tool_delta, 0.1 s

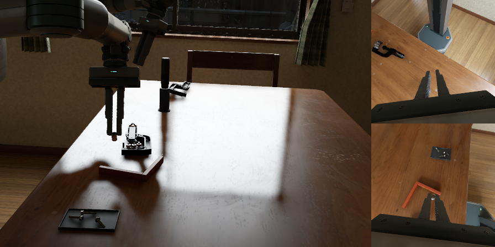R -169 382 1069, 4 91 -42, -100 4 -2, 13. L -164 301 1625, -31 92 -25, -63 0 78, 18. Base. Camera 490, 1 31 95, 100 -4 0

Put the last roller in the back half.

R447498482508516488488 L500500501 B500500500
